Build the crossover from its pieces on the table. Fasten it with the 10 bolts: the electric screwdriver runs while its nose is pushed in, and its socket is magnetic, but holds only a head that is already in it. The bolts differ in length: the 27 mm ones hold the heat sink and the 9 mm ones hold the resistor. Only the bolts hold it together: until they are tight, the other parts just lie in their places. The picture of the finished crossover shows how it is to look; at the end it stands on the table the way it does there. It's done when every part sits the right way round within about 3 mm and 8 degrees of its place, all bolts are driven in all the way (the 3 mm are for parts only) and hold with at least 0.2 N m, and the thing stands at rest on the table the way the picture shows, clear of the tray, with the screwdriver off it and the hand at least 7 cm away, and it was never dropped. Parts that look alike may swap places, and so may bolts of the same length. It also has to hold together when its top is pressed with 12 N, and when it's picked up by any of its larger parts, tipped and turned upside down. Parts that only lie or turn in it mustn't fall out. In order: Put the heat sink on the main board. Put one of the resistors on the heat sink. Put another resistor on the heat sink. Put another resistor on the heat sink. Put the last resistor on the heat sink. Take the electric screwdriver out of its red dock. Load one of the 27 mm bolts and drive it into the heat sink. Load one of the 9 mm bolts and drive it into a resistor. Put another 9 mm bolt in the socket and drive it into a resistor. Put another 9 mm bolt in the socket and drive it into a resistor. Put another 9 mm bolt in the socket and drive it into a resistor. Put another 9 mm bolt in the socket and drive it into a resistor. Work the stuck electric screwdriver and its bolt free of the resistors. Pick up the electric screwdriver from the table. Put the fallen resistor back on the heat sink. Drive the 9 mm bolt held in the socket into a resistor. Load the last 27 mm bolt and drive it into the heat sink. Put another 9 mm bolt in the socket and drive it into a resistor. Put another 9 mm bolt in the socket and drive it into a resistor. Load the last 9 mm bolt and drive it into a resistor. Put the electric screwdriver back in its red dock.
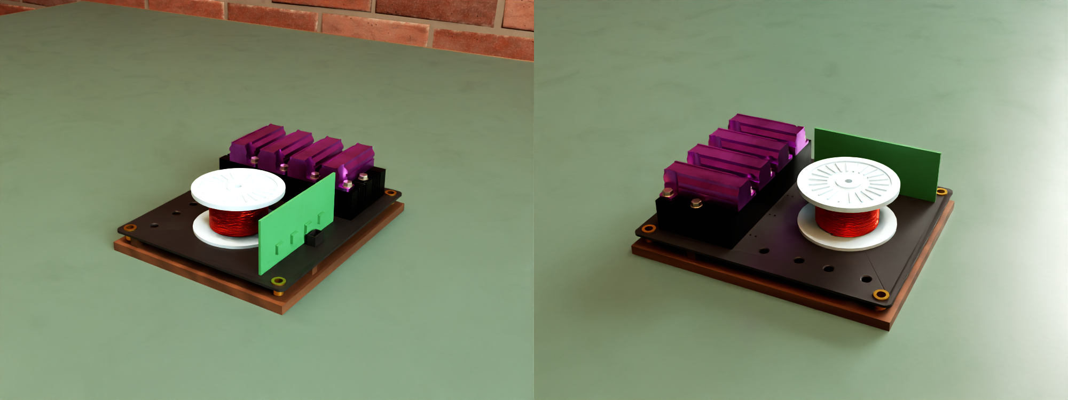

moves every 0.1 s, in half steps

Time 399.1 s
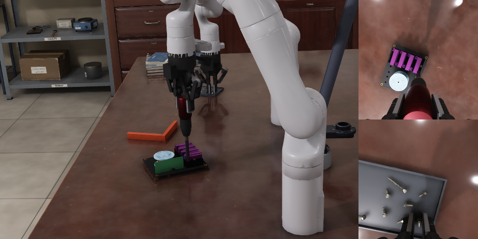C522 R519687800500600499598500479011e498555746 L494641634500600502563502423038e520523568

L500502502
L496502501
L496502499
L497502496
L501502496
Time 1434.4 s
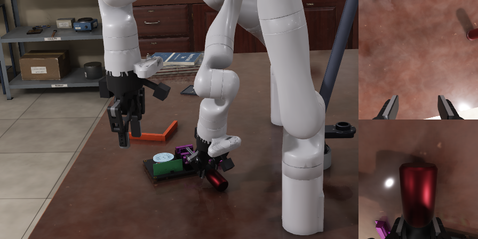C522 R507683617490590541413512453031e523564647 L465624544500600500466500406055e538517559

hold
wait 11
R500496500
R500492500
R500482500
R498470498
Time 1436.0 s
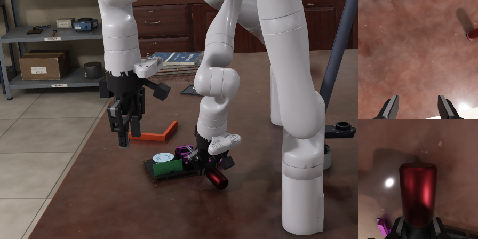C522 R507681617490590541413512453031e523564647 L465624544500600500466500406055e538517559

R498458498 L499500508502496500500
R498450498 L499498522504494499500e498502510
R498442498 L496496543506488499500
R496436501 L491496562508482499500
R496430503 L486494581510476497500
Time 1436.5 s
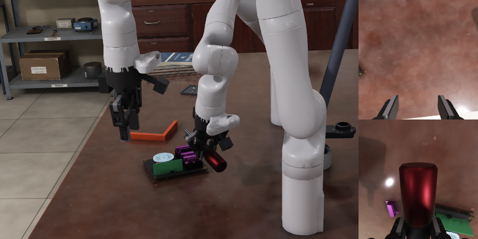C522 R506667617490591541413512453031e526557652 L464624554500600505476505403055e537517561

R495426505500502500500 L482492596514474496500
R490432512494504501500 L483490604514472496500
R481442523488504502500 L485492603514470496500
R472458539482508503500 L484492608515470494500
R465468546476510504500 L484492606515472494500
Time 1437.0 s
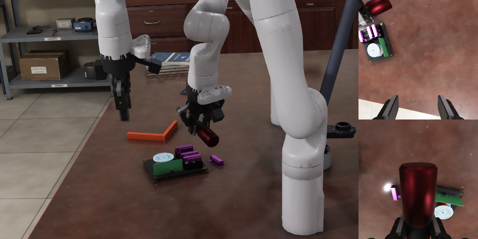C522 R502653623490594533410506456031e527545664 L459621581502598517503517402055e533519566

R454474558470512503500 L486492607513472494500
R449478566468514503500 L486494605513472494500
R446478569466516503500 L486492607515472492500
R445480565466516501500 L483492604515472492500
R443480567466514501500 L483490604515472490500
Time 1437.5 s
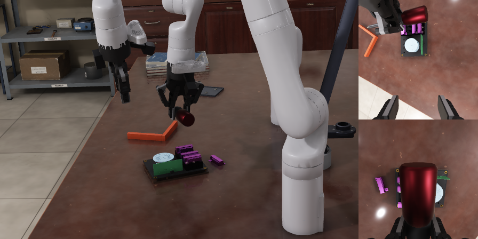C522 R490648638490599508406493467031e528530693 L456619606503596528526526407055e528521572

R446480569465514499500 L483490602515472490500e479514536
R446480569465516499500 L483490604515472490500
R443480567465516497500 L485492603513472490500
R443480567465514495500 L485492603514472488500
R443482567465514495500e491506602 L485488603514474488500
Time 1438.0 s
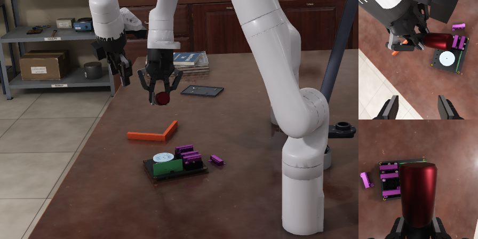C522 R474643657490597476402486484031e532525719 L452617636505591541554533423055e523525582

R443482567465514493500 L483488600514474486500
R446484569465514493500 L485488603514474486500
R444482569465514493500 L485490601514474486500
R444482569466512491500 L485486603514474486500
R444482569466512489500 L484490593512476486500
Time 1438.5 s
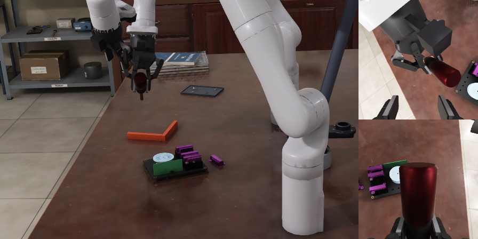C522 R460639675491586450401490500031e528530746 L447614662505585552575531442055e516531591

R444484569466512487500 L489492585510480486500
R451486562468510489500 L491494562509486491500
R457488553472508492500 L494496541507490495500
R469490537479506493500 L497498519
R478494526487504494500
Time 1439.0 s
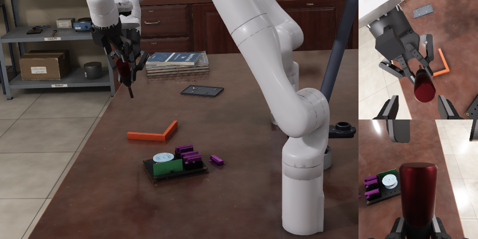C522 R449635689493572431400499509031e522543767 L446613675506582557582529451055e513536597

R490496512493502497500 L498500500
hold
R498500500
L500500498500500498500
hold
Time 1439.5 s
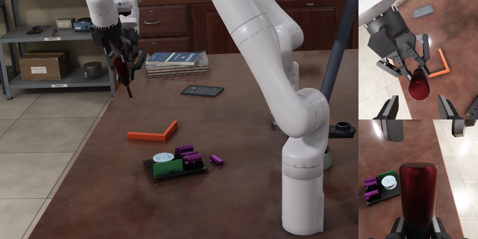C522 R448635690493571430400500510031e521545769 L446613675506582557582529451055e513536597

R500498500498500500500
hold
hold
hold
hold
hold
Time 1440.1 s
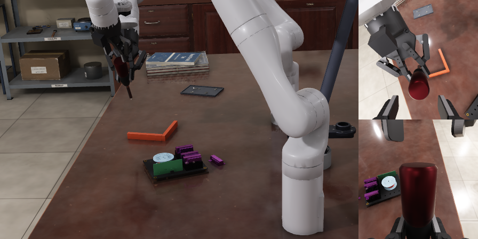C522 R448635690493571430400500510031e521546769 L446612675506582557582529451055e512536597

hold
hold
hold
hold
hold
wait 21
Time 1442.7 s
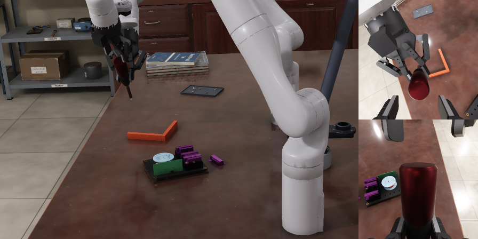C522 R448635690493571430400500510031e521546769 L446612674506582557582529451055e512536597

hold
hold
hold
hold
hold
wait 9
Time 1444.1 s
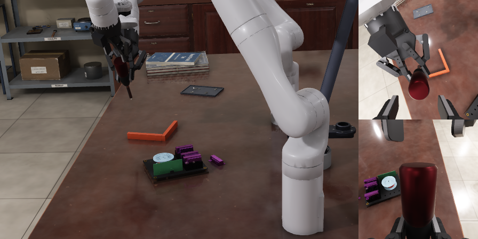C522 R448635690493571430400500510031e521546769 L446612674506582557582529451055e512536597

hold
hold
hold
hold
hold
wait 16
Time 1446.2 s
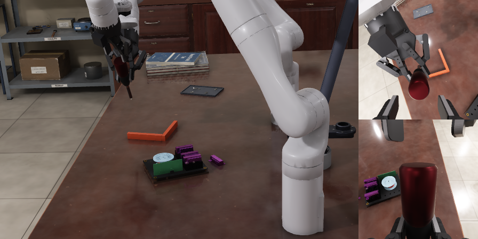C522 R448635690493571430400500510031e521546769 L446612674506582557582529451055e512536597

L501506504
L503512510
L507522517e503508518
L505528521
L503534522
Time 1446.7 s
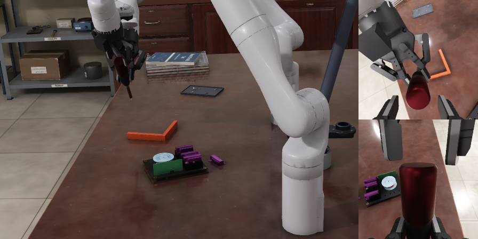C522 R448635690493571430400500510031e521546769 L447617678506582557582528451055e512537600

L504536524
L506530523
L503528518
L500518512
L502512510
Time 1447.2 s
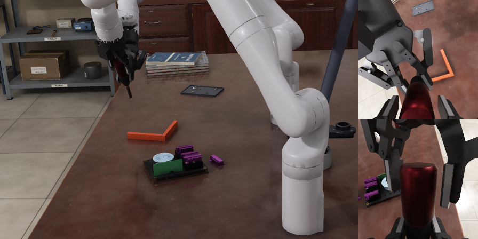C522 R448635690493571430400500510031e521546769 L448624683506582557582528451055e511540603

hold
hold
hold
L498500500500500500460
L498500500500500500460
L500500500500500500460
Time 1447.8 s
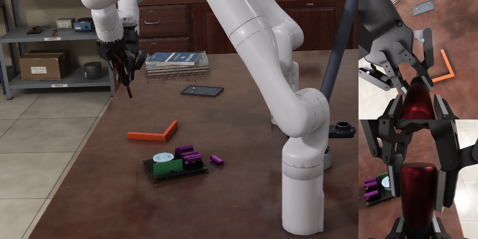C522 R448635690493571430400500510031e521546769 L447625683506582557582529451037e511540603

L500500500500500500462
R500498500 L500500500
hold
hold
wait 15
R500500500500500500517
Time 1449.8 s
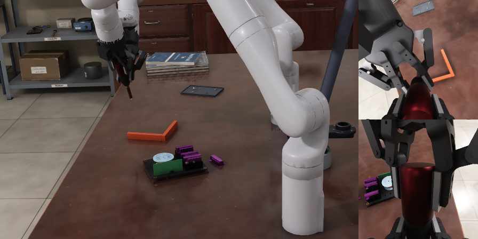C522 R448635690493571430400500510031e521546769 L447625683506582557582529451037e511540603

hold
hold
hold
R501496506
R502486516
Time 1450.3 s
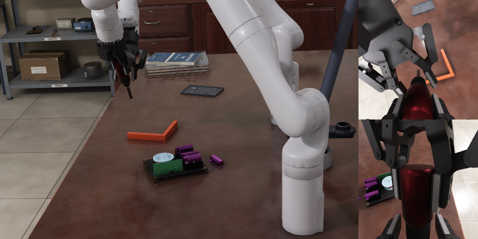C522 R449635690493571430400500510048e521546769 L447625683506582557582528451037e511540604

R502472528 L500496500500500500500
R501464536
R502460538 L500498500
R503462532
R502472526
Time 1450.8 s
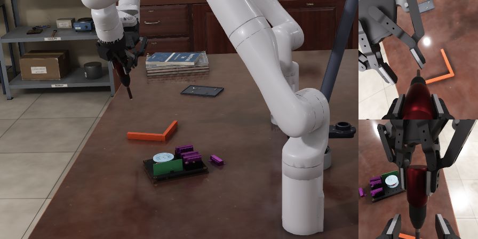C522 R449626698493571430401500510048e527543771 L447625683506582557582528450037e511540604

R502486512
hold
hold
hold
hold
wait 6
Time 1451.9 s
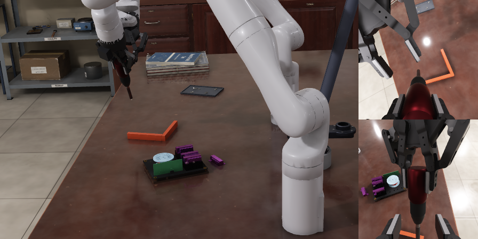C522 R449624700493571430400500510048e528542771 L447625683506582557582528450037e511540604

hold
hold
hold
hold
hold
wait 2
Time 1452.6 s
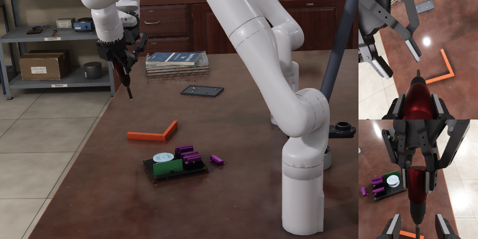C522 R449624700493571430400500510048e528542771 L447625683506582557582528450037e511540604

hold
hold
hold
hold
hold
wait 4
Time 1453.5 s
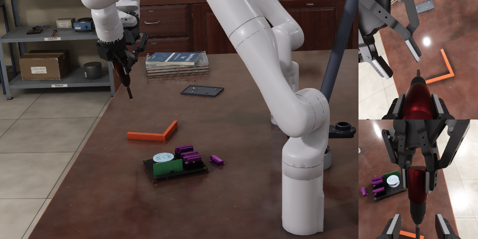C522 R449624700493571430400500510048e528542771 L447625683506582557582528450037e511540604

hold
hold
hold
hold
hold
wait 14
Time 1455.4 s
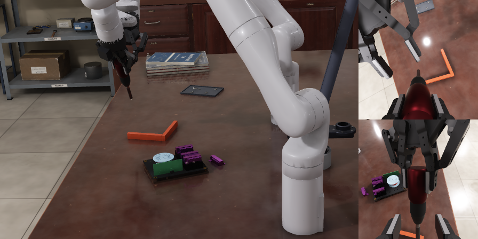C522 R449624700493571430400500510048e528542771 L447625683506582557582528450037e511540604

hold
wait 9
R504504501500498500465 L504498499
R511510504500496500500 L514500496500502502500
R523524507500494500500 L531502493499502506500
R538538510500490500500 L549504490498504510500
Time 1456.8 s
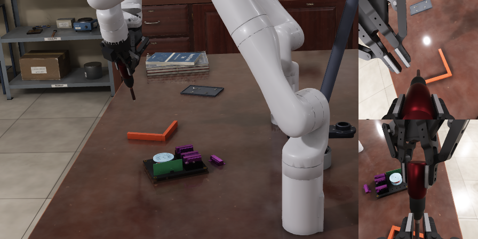C522 R453628701496571430400500506013e528543772 L452626682505582556581530449037e514538603

R553552514500484500500 L565506488498506512500
R566560518500480500500 L578510482496508515500
R574568519500480500500 L588510481495508517500
R575572517498480500500 L594508482495508519500
R575574517498478498500 L594508482495508517500
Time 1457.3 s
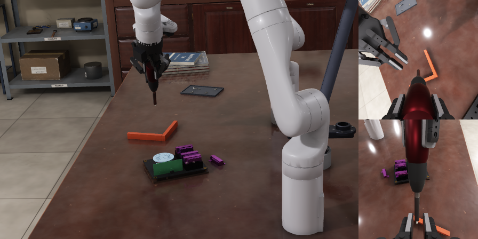C522 R470645705507570429401500489013e529549780 L473629678495584553572540443037e532527595

R574572519500478498500 L594514482495508517500
R571568517500480500500 L592516482494510515500
R565564514500482500500 L584516483494510515500
R555558502498484498500 L571516487494506513500
R543550489500490498500 L556520496496506511500
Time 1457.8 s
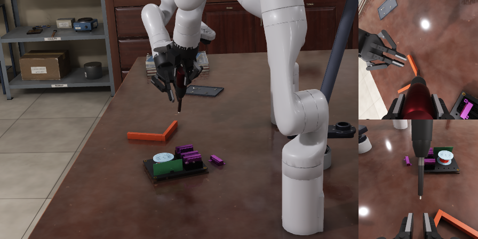C522 R487662708520568430404500473013e528558789 L495633674487586550562546436037e548520586

R530544481500494500500 L536522501497504507500
R517536477 L517520504
R509528480 L507518507
R505516483 L501514506
R502508490 L499506504
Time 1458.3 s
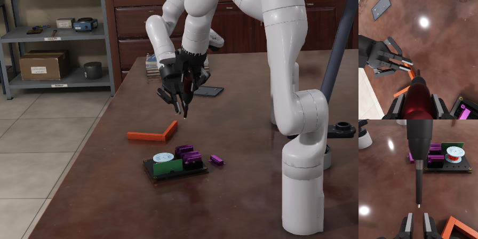C522 R491669703521569430404500471013e524562790 L498638675486586549560546435037e549521588

hold
hold
R500500500
hold
hold
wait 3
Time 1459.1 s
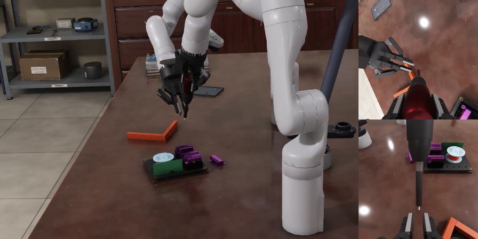C522 R491669703521569430404500471013e524562789 L498638676486586549560546435037e549521589

hold
hold
hold
hold
hold
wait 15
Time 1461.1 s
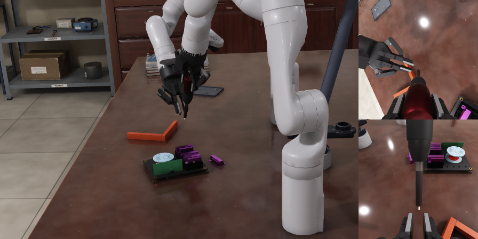C522 R491669703521569430404500471013e524562789 L498638676486586549560546435037e549521589

hold
hold
hold
hold
hold
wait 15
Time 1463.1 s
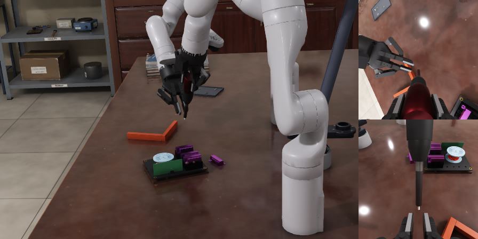C522 R491669703521569430404500471013e524562789 L498638676486586549560546435037e549521589

hold
hold
hold
hold
hold
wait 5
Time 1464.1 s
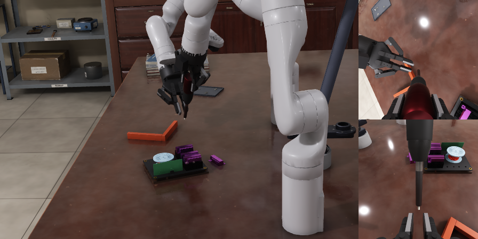C522 R491669703521569430404500471013e524562789 L498638676486586549560546435037e549521589

hold
hold
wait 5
R502504498
R503510491
R504516485
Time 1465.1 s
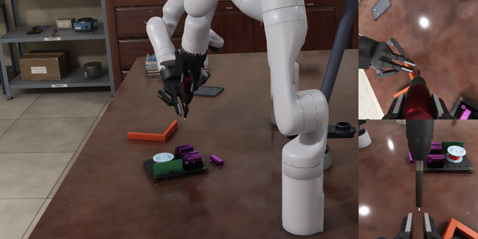C522 R491671701521569430404500471013e523563789 L498638676486586549560546435037e549521589

R504518483
R504516485
R502512490
R501506496
hold
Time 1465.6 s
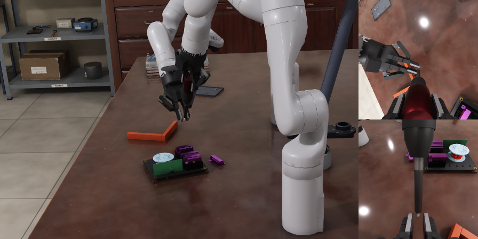C522 R492674699521569430404500471013e521565789 L498638676486586549560546435037e549521589

R500500500
hold
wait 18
R500500500500500500487
hold
hold
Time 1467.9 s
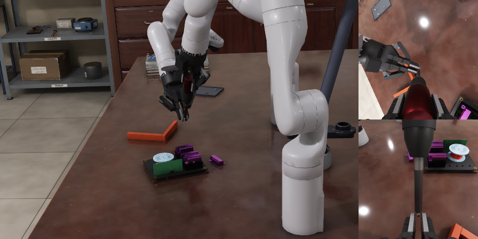C522 R492674699521569430404500471002e521565789 L498638676486586549560546435037e549521589

hold
L500500500
hold
hold
hold
hold
L500498500
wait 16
R500502500
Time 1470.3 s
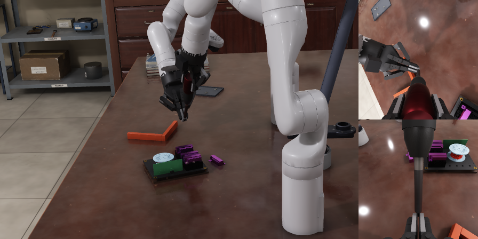C522 R492674699521569430404500471001e521565789 L498638676486586549560546435037e549521589

R500504500
R498506502
hold
R499504504
hold
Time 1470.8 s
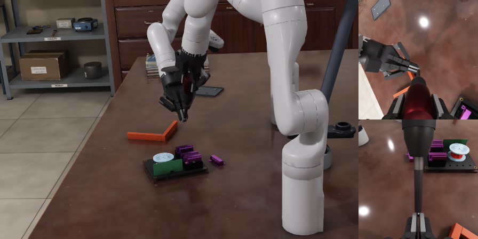C522 R492675699521569430404500471001e520566789 L498639676486586549560546435037e548521589

hold
hold
hold
hold
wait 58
R500498498
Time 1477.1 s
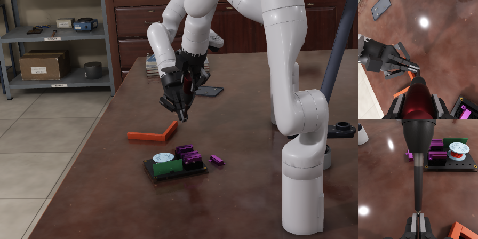C522 R492675699521569430404500471001e520566790 L498638676486586549560546435037e549521589

R500496498
R500494498
R502494498
R502494498
R502496498
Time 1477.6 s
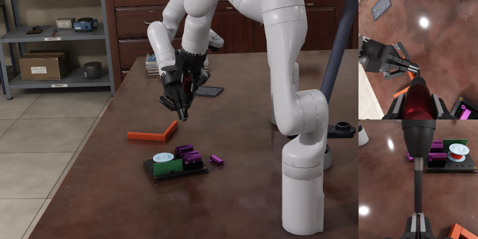C522 R492674699521569431404500472001e521565789 L498638676486586549560546435037e549521589

hold
hold
hold
L500500502500500502500
hold
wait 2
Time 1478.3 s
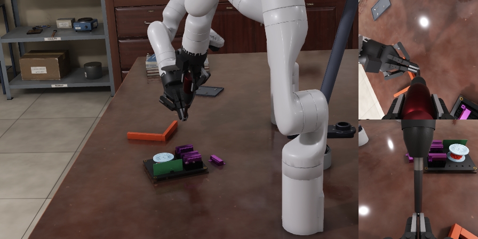C522 R492674699520569431404500472001e521565789 L498638676486586549560546435037e549521589

hold
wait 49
R500498500500500500514
R500498500500500500507
hold
hold
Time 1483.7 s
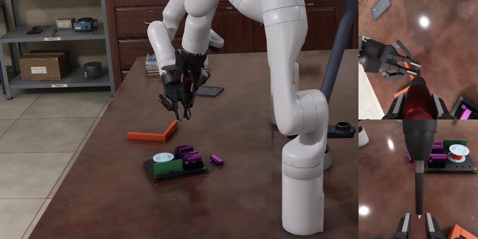C522 R492673698521569431404500471016e521564789 L498639676486586549560547435037e549521589

R500502500
hold
R500500502
R499496504
R496490511 L500496498
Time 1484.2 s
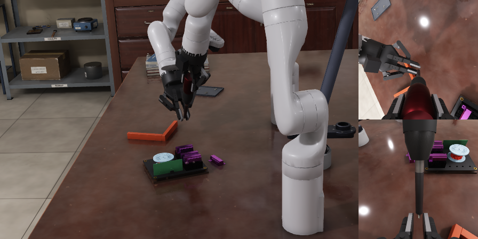C522 R492673699521569431404500472013e521564789 L498638676486586549560547435037e549521589

R493480519 L501492496
R490470530 L503486491
R491462536502502498500 L503480481
R491460536504504497540 L499478468498500498500
R495466523507506495540 L492476451493500497500
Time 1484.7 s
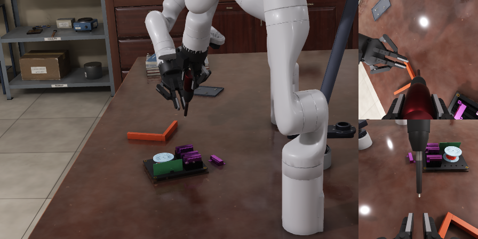C522 R490665706520570431404501473013e527559789 L499635672486586548560546435037e550519584

R500478502511510492540 L486478433490500498500
R509492482515512490540 L479484416488500498500
R516500469517516489534 L473490405485500496500
R517506463517518489500 L470494397485500494500
R514508461517518489500 L472494395485500494500
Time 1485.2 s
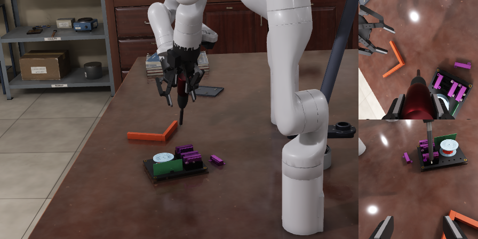C522 R492663702518576438402512486068e528548779 L493631650489592538561537430037e551517574

R516508461519518489500 L474496395483500495500e506496475
R516506459519518491500 L474492397483500496500
R518506459517520491500 L476496396483500496500
R516506461517520493500 L474498397483500495500
R516504461517520493500 L474498395483500495500
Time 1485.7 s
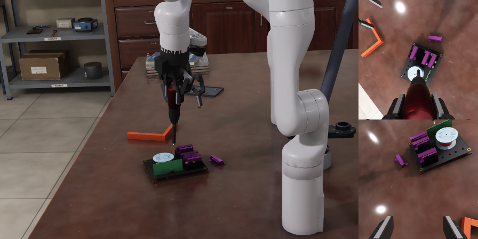C522 R496665691516584448403522506068e526539762 L487631623493597525562523425037e552516568

R516504461517520493500 L474494395483500496500
R516506461517520493500 L476490394483500496500
R518506461517520493500 L478488398483500495500
R518506461517522495500 L476490398483500495500
R518506461517522495500 L479496402483500495500
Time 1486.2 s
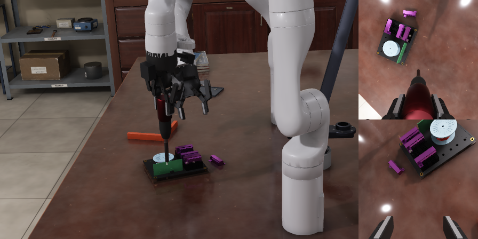C522 R501667681513590459407525528068e526531744 L481628596497599511563510423037e551516565

R516506461516522496500 L478496410485498496500
R514504461516522496500 L481494426488500498500
R516506461516522498500 L486494446490500498500
R516508459516522498500 L493496467
R516508461516522498500
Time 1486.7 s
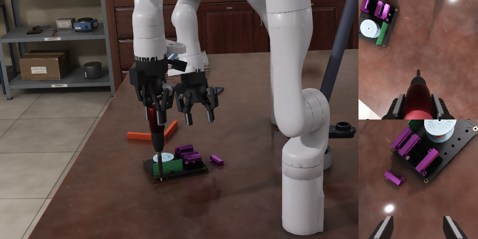C522 R505669671509595470416524549068e528527725 L477627579500600501563501423037e548516566

R514506461516522500500
R517506463516522500500
R516506461516522500500 L500498500
R514506459516522500500e531496414
R516506459516522500500
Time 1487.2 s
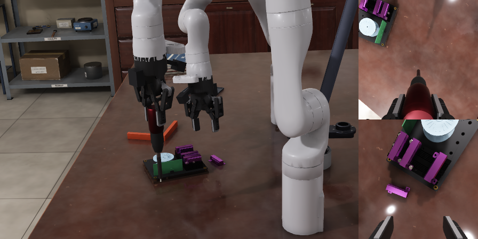C522 R509671661506598482429517568068e533525704 L477627579500600501563501423037e548516566

R516506461516522502500e540500415
R516506461514522502500
R518506461515524504500
R517506463515524504500
R517504465512520502500
